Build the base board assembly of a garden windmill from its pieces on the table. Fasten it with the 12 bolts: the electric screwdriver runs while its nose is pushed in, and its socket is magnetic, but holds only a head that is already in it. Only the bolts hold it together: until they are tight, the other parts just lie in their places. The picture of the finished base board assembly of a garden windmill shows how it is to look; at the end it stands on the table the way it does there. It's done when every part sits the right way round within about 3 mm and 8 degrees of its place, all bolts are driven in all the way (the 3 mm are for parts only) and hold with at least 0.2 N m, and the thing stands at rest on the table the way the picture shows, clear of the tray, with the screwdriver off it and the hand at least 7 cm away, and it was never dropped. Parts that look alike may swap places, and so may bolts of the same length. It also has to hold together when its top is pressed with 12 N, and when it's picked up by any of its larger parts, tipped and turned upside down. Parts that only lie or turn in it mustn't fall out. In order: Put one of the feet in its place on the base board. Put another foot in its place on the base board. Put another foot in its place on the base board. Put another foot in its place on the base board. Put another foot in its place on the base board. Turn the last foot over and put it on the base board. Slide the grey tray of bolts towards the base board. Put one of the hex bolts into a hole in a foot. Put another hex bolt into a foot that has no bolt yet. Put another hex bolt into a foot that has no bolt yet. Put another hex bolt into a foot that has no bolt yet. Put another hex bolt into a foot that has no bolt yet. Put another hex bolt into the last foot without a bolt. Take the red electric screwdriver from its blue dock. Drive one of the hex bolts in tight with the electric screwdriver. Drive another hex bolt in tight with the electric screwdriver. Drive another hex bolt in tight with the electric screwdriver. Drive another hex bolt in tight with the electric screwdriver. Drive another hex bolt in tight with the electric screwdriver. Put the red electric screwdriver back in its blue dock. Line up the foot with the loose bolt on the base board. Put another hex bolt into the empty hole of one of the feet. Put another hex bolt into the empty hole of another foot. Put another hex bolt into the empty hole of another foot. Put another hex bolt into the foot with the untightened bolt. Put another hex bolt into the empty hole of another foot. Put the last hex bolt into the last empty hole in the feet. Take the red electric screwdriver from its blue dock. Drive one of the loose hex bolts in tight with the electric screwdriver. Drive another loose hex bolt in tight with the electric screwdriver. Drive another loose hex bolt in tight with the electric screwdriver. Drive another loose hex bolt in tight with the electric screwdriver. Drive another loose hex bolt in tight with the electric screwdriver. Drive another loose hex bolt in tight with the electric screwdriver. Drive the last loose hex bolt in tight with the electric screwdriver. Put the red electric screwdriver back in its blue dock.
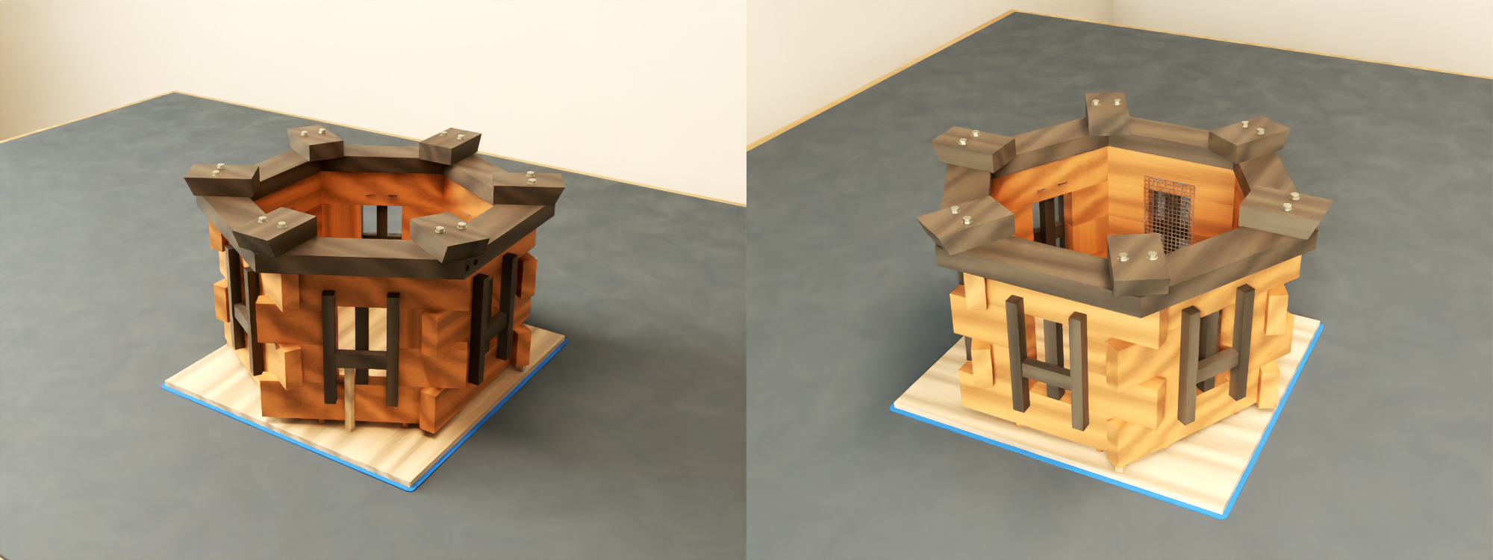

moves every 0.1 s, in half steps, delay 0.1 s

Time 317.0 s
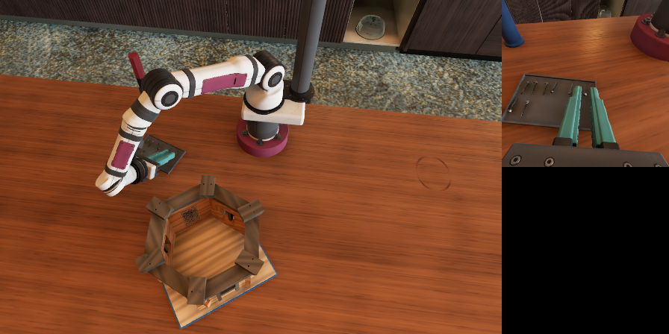C558 R437728401538559571588499453012

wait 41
R501502501
R505508509
R508512515500502500500
R507516517
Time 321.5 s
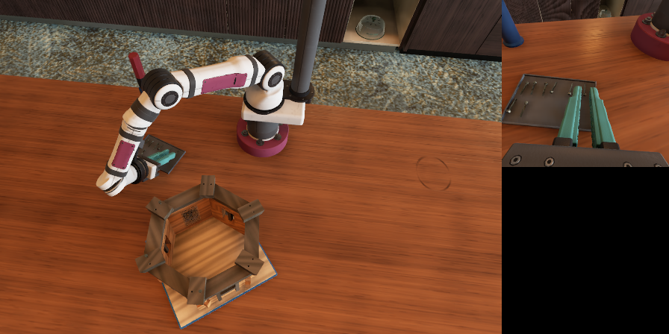C558 R438729401538559571588499453012

R508518515
R505518509
R502516506
R501514501
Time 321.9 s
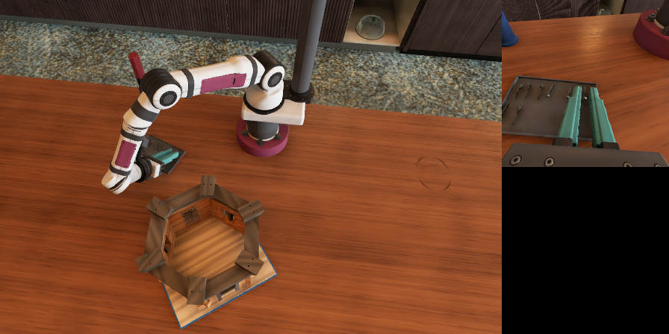C558 R439732404539559571588499453012

R500512500
R500508500
R500506500
R500504500500500500488
